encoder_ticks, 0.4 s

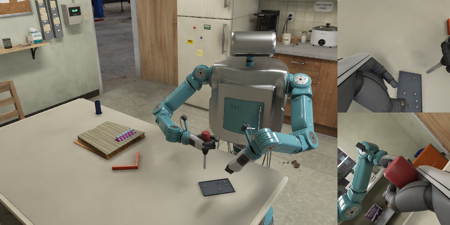R joints 38 42 -42 104 128 -43 16, 430 -43 229, -50 87 -2, 87 49 -7, 0, tips 35 65 102, 20 39 66, 6 39 65. L joints 65 12 -37 75 70 -99 34, 510 35 178, -66 -34 -67, -74 44 50, 14, tips 15 -26 124, 15 -68 125, 7 -44 74. Torso joints 269. Base. Camera 1518 227 899, -82 -39 -43, -41 91 -3
2481,2530,1566,3231,3504,1554,2227,0,35,65,102,20,39,66,6,39,65,2783,2190,1632,2901,2843,926,2437,14,15,-26,124,15,-68,125,7,-44,74,269,0,0,2048

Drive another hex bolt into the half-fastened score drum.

2485,2530,1562,3232,3499,1557,2231,0,34,67,100,20,47,57,5,47,57,2782,2191,1632,2901,2844,927,2436,14,15,-27,124,15,-68,125,6,-44,74,269,-29,-103,1974
